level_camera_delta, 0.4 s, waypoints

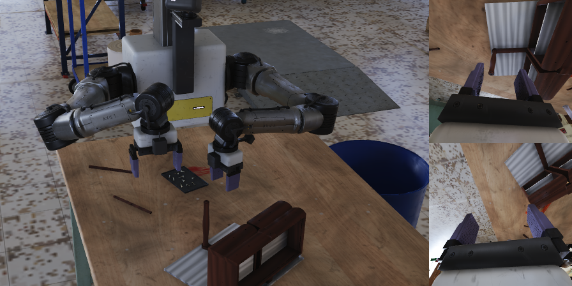R -124 809 1416, 0 100 0, 94 0 34, 94. L 49 950 1594, 0 100 1, 59 0 -81, 60. Base. Camera 1174, 1 46 89, 100 -2 0

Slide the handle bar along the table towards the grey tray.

R500500500500500500500 L452515484500533501500
